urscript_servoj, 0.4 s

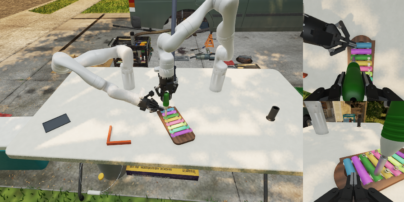R joints -41 81 -52 128 -43 9 153, 352 -73 44, -7 89 -46, 100 8 0, 0. L joints 29 37 -29 85 19 63 -86, 408 -37 179, 0 0 -100, -41 91 0, 36. Camera 1209 -29 790, -78 -9 -62, -9 100 -3
servoj([-0.7140, 1.4073, -0.9137, 2.2362, -0.7581, 0.1558, 2.6769]) # right
rq_move(255) # right
servoj([0.5118, 0.6373, -0.4994, 1.4796, 0.3236, 1.1081, -1.4961]) # left
rq_move(148) # left

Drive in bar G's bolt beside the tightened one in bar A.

servoj([-0.7089, 1.4119, -0.9101, 2.2338, -0.7591, 0.1416, 2.6772]) # right
servoj([0.5060, 0.6239, -0.5051, 1.4681, 0.3108, 1.1266, -1.4852]) # left
rq_move(177) # left
